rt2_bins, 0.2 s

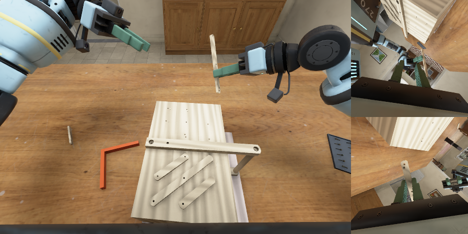R 567 -130 245, 40 73 -55, -59 67 46, 14. L 567 81 326, -42 -83 -36, 86 -24 -45, 30. Base. Camera 205 -1 498, 62 0 -78, -1 -100 0

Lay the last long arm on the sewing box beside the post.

0 125 159 145 153 113 130 255 137 131 138 103 143 129 185 128 128 128
